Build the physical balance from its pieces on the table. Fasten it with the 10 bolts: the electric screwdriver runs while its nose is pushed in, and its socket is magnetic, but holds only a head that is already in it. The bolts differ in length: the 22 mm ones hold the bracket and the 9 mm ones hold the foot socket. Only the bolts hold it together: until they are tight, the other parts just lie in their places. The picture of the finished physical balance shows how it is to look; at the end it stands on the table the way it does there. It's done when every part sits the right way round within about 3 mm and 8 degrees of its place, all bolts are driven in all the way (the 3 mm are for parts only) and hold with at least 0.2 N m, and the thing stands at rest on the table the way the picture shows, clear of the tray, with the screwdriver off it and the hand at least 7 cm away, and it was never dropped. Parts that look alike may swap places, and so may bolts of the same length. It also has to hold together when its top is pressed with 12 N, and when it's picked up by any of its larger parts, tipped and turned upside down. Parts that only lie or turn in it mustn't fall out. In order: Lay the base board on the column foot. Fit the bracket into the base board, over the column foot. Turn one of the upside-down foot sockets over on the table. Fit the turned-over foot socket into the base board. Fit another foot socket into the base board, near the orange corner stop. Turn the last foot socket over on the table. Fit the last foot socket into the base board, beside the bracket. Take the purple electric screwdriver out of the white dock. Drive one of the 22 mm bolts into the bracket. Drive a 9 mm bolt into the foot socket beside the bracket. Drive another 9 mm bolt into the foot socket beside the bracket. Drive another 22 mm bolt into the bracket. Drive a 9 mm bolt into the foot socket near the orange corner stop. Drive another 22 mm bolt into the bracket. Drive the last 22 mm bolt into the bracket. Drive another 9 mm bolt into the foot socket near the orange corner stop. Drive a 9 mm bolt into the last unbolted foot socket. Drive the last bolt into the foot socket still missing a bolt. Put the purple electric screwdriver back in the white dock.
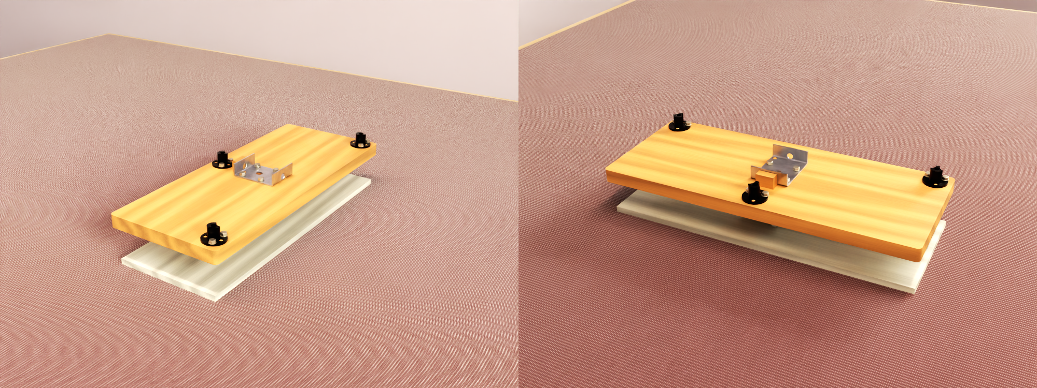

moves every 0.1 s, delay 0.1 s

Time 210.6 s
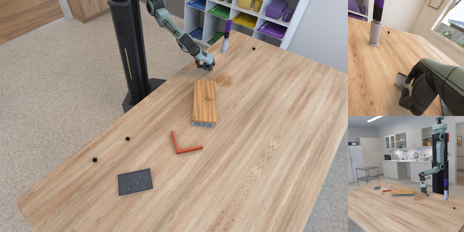C551 R550730539503599514599499490005t522539629i524573630m508552589r487548580e470657598

R501506506
R500509502
R499510500
R500509500500501499500
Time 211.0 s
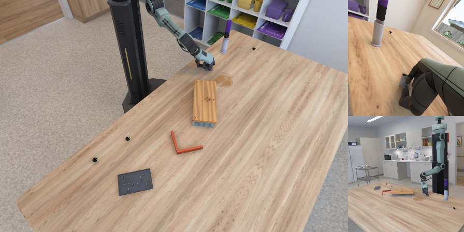C551 R550734541503599514599498490005t522539629i524573630m508552589r487548580e469657599

hold
R500502500
hold
R500500500
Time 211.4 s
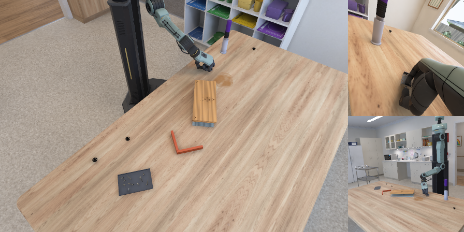C551 R551736541504599515599498489005t522539629i524573630m508552589r487548580e469657599

hold
Rt500503500i500498500
Rt500506500i500495500
Rt500505500
Rt500504500i500495500
